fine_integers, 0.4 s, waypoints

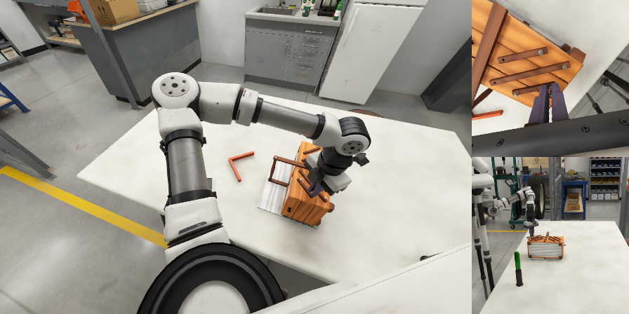R 449 -327 183, 0 1 -100, -99 -12 0, 6. Base. Head -16 49. Camera 245 -21 664, 63 -18 -76, -27 -96 0
44898,-32683,18317,-23503,20798,132,604,0,0,0,-2767,8568

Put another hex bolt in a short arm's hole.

44967,-33013,17947,-22748,20117,1650,319,-9,-14,-4,-2756,8568
